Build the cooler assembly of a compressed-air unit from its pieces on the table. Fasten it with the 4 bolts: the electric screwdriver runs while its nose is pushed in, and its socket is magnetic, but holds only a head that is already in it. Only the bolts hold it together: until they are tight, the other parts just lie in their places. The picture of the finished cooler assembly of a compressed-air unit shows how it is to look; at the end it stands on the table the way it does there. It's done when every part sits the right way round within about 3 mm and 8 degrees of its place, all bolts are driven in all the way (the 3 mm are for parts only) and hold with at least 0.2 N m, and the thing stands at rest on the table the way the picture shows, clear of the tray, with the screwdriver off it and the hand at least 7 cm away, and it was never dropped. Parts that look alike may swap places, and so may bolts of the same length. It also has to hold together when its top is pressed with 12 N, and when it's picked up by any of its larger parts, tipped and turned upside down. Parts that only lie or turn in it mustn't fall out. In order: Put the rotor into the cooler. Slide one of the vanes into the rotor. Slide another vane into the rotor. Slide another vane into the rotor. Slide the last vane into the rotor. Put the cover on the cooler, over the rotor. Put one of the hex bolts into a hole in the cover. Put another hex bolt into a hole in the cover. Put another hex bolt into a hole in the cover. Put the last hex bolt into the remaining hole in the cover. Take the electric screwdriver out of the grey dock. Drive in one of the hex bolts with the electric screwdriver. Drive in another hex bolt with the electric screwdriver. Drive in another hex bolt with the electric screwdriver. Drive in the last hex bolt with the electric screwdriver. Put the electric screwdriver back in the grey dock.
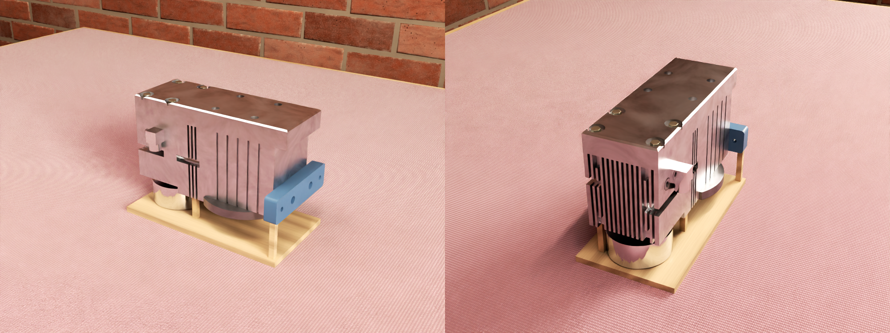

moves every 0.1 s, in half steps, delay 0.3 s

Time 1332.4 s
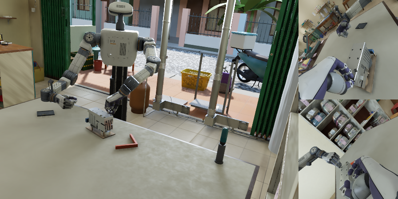C520 R397649636596508527527500404007t518531607i518562608m506543574r490540566l478539559e359639726 L455654615498600499600502502003t515462624i523445625m506444625r490460566l478461560e513591685

hold
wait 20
R500502500e497510503 L500502500
R500508500 L500506500e506502498
R500510500 L500508500
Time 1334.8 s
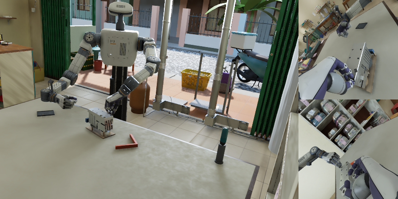C520 R397649636596508527527500404007t518531607i518562608m506543574r490540566l478539559e359639726 L455654614498600499600502502003t515462624i523445625m506444625r490460566l478461560e512591685

hold
hold
hold
hold
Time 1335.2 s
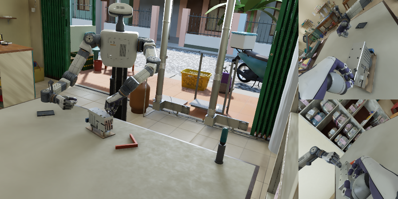C520 R397650636596508527527500404007t518531607i518562608m506543574r490540566l478539559e358641726 L455655614498600499600502502003t515462624i523445625m506444625r490460566l478461560e513592684

hold
hold
hold
hold
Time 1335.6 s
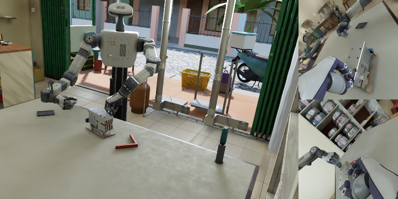C520 R397650636596508527527500404007t518531607i518562608m506543574r490540566l478539559e358641726 L455655614498600499600502502003t515462624i523445625m506444625r490460566l478461560e513592684

hold
hold
hold
hold
